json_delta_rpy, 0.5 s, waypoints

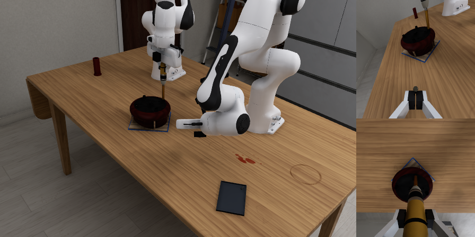R 362 20 261, 3 0 -100, 0 100 0, 29. L 455 300 141, 2 -90 -45, -95 13 -30, 2. Camera 1236 1090 859, -57 -63 -53, -75 66 3

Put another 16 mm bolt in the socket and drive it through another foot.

{"right": {"position": {"x": -0.4, "y": -0.2, "z": -6.0}, "rotation": {"roll": 0.5, "pitch": 0.0, "yaw": -0.1}, "grip": 0.00}, "left": {"position": {"x": -16.4, "y": -67.9, "z": 2.5}, "rotation": {"roll": -7.7, "pitch": 18.1, "yaw": 4.8}, "grip": 0.00}}
